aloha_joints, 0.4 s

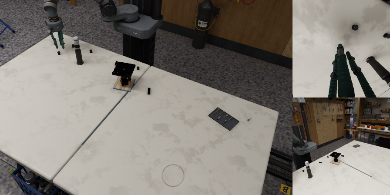R joints 32 15 34 108 -11 44 62, 434 -345 57, -1 1 -100, -86 51 1, 35. Torso joints 682. Base. Camera 1535 866 1098, -64 -30 -71, -46 89 4
[0.567, 0.256, 0.600, 1.892, -0.198, 0.773, 1.082, 0.27, 0.682, 0.000, 0.000, 0.000]

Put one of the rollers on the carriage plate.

[0.552, 0.257, 0.624, 1.890, -0.190, 0.737, 1.108, 0.27, 0.682, 0.000, 0.000, 0.000]
